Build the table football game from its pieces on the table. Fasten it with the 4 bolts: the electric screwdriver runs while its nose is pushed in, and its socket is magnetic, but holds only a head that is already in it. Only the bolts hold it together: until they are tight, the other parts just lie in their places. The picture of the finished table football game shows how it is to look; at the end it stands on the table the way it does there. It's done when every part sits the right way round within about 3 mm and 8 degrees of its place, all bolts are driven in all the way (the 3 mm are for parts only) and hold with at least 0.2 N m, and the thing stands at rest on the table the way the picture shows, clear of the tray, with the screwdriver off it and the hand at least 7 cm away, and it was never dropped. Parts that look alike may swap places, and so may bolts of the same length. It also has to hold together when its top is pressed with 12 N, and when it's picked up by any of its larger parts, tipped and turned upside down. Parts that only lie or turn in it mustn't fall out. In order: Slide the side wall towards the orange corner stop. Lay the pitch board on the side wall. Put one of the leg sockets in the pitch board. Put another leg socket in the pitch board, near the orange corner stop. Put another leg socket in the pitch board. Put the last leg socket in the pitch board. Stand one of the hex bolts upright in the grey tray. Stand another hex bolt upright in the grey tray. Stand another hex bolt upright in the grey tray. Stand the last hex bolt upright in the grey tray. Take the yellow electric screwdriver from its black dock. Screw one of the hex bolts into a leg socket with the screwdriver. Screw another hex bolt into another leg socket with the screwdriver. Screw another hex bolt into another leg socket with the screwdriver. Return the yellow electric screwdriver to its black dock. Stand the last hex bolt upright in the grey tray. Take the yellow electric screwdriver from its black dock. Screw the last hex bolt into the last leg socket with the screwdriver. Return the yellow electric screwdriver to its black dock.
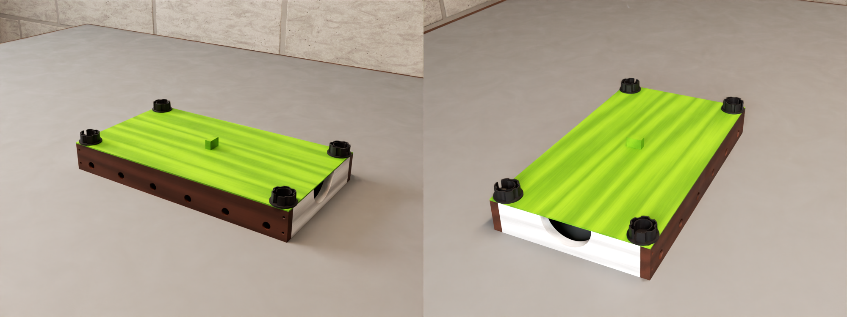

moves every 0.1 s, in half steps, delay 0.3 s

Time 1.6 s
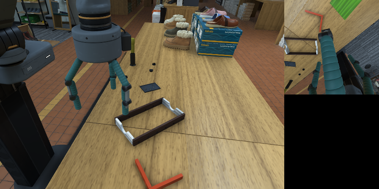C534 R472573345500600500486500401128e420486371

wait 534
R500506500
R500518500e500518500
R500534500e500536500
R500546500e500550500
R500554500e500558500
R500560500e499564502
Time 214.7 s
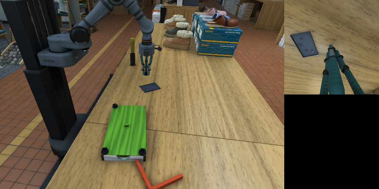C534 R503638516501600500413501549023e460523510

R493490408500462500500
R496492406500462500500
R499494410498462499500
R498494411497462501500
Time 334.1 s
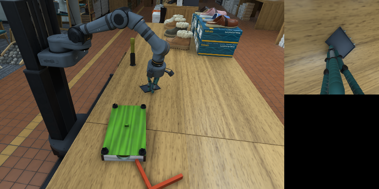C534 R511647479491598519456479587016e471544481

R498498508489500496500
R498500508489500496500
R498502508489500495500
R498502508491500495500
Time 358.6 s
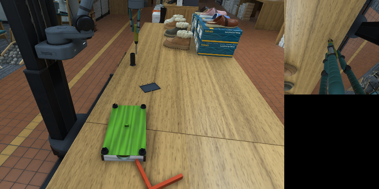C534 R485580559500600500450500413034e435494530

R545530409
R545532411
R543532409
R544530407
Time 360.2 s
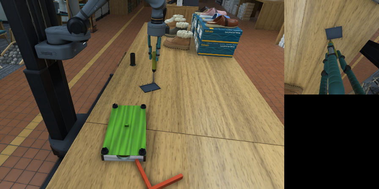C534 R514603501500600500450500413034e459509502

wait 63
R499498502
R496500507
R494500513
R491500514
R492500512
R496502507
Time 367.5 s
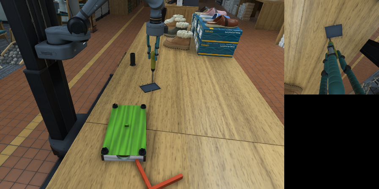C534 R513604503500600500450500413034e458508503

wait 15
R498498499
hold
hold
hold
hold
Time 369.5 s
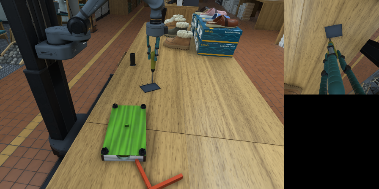C534 R513605503500600500450500413034e458508503

hold
hold
hold
hold
hold
hold
hold
hold
hold
hold
hold
hold
hold
hold
hold
R498498499
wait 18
R501498503
R503496505
R501496504499500502500
hold
R499498502
hold
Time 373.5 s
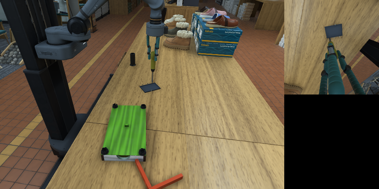C534 R513604504500600500450500413034e458508503

hold
R500498500
hold
hold
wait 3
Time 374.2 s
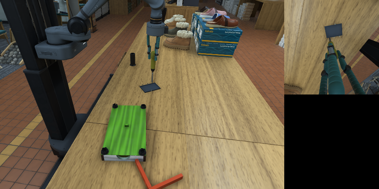C534 R513604504499600500450499413034e459509504

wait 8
R501500498
hold
R501498498
hold
hold
hold
hold
hold
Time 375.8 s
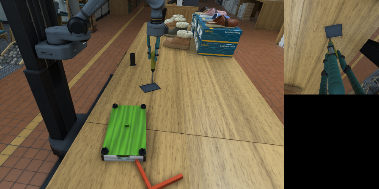C534 R513604504499600500450499413034e459509503

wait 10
R500500500
R500504500
R500506500500496500500
R500504500498482499500
R500504500500468500500
R502504501500462500500
R503504499500460500500
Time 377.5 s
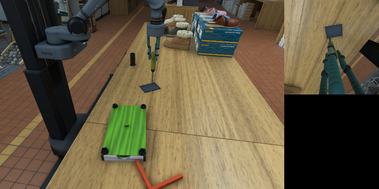C534 R513605504499600500452499412034e459509503

R501502498500460500500
R501502498500460500500
R501502498500460500500
R500502500498460499500
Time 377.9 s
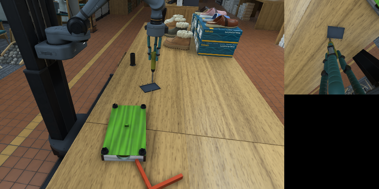C534 R513605504499600499479499402034e459509503

R498502499498460499500
R498502499500460500500
R499502497500460500500
R501502498500464500500
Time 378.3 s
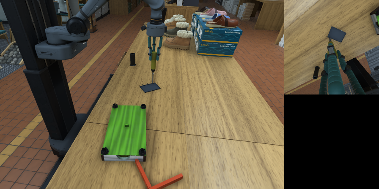C534 R513605504500600499508499400034e459509503

R500502500499480502500
R500502500497494501500
hold
hold
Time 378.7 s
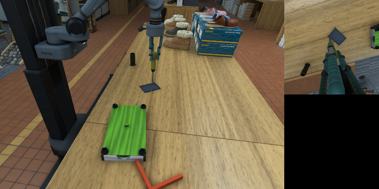C534 R513605504501600500535500406034e458509502

hold
hold
hold
hold
hold
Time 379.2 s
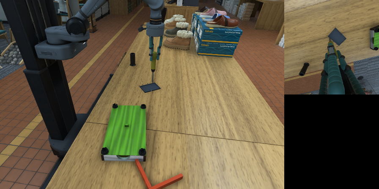C534 R513605504501600500536499407034e458509502

hold
hold
hold
hold
hold
hold
hold
hold
hold
R501502498
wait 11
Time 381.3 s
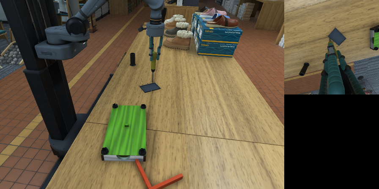C534 R513605504501600500536499407034e458509502

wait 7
R499502497
hold
hold
R499502497
hold
hold
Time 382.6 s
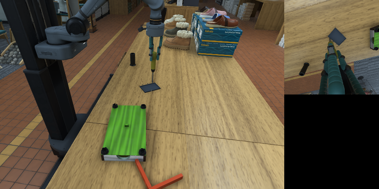C534 R513605504501600500536500407034e458509502

hold
hold
hold
hold
hold
R501502498
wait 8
R501502498498508499500
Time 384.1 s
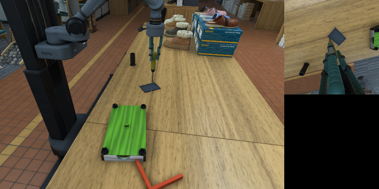C534 R513605503501600500536500407034e458509502

R499502497498522499500
R499502497497534501500
R501502498497540501500
R501502498497540501500e503504497
R499502497497540501500
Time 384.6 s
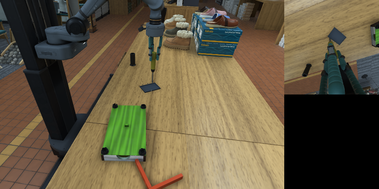C534 R513605503501600500526500403034e458509502

R499502497500540500500
R498502499498540499500
R500502500497540501500
R501502498497540501500
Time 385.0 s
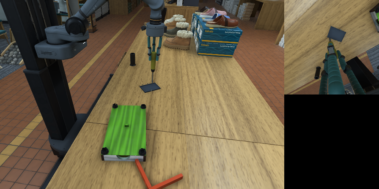C534 R513605503500600500496500400034e458509501

R501502498499540502500
R498502499497540501500
R498504499497532501500
R500504500497516501500
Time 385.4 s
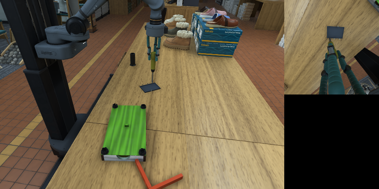C534 R513605503500600500467500406034e458509502

hold
hold
R498502499
hold
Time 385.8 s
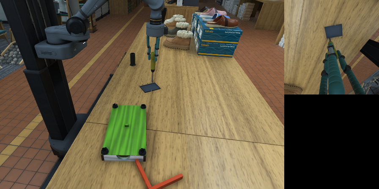C534 R513605503500600500450500414034e458509502

hold
hold
hold
hold
